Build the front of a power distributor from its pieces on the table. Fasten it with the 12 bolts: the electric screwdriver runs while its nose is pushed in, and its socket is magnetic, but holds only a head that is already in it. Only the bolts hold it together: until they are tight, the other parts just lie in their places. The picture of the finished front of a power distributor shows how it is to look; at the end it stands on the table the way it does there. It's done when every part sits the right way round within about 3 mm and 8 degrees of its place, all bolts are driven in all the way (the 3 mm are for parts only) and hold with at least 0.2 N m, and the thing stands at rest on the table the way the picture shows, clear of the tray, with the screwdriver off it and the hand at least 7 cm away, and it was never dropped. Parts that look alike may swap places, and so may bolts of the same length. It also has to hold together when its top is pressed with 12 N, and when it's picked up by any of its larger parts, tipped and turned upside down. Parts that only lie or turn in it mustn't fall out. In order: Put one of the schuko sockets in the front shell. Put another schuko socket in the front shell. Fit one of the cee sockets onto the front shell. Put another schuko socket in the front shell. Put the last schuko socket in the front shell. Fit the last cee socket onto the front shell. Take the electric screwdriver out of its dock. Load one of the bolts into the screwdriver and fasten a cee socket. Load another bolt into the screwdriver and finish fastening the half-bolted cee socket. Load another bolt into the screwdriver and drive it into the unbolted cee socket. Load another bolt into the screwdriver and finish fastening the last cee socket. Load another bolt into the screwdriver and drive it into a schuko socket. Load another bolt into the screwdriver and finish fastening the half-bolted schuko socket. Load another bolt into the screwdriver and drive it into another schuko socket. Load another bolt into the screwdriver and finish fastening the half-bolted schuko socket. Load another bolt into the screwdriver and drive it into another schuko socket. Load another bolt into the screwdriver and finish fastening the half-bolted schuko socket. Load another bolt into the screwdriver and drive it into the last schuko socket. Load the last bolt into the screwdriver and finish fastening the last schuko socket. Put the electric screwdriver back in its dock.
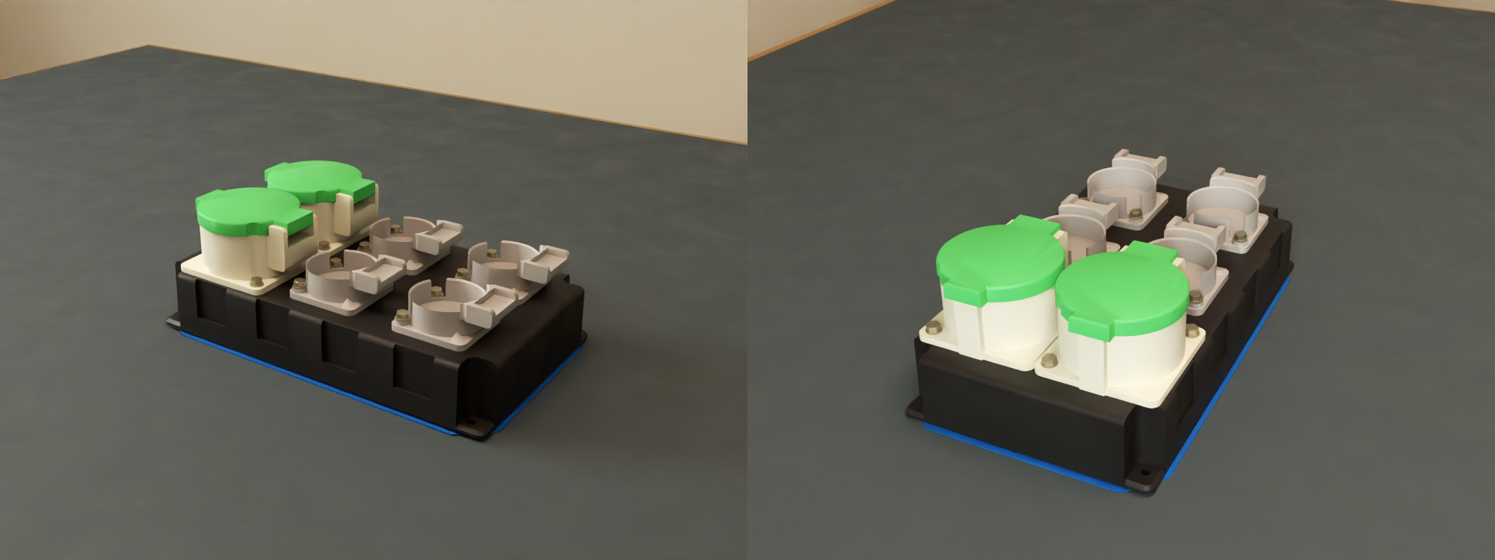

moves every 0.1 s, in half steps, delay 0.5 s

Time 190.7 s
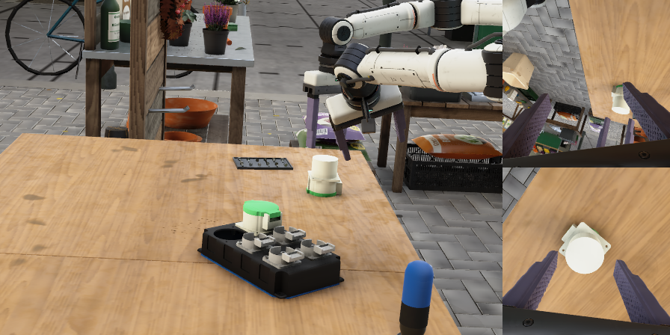C516 R552626730500600500416500446078e621545758 L566605648527568568407536501100e597548547

L493498477517512521500
L496500484512508516500
L498500492507504510500
L498500496504502503500
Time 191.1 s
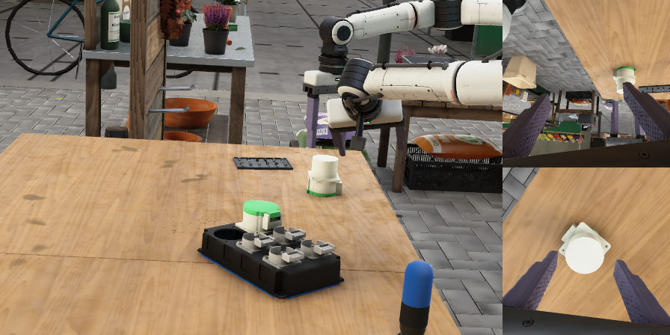C516 R552626730500600500416500446078e621545758 L564604642524560576403517517100e603550541

hold
hold
hold
hold
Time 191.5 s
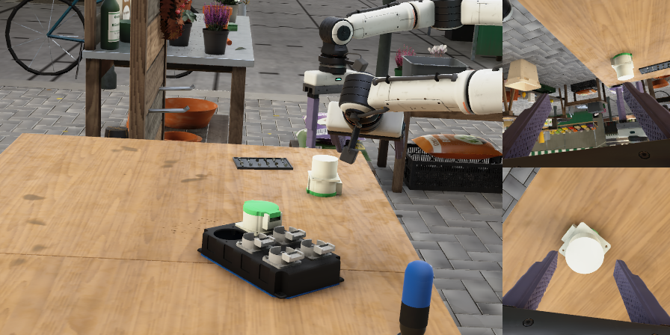C516 R552626730500600500416500446078e621545758 L563604638522554581403500526100e607552538

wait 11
R501508502
R501518502500502500500
R504534503501502497500
R503546501
R503550501
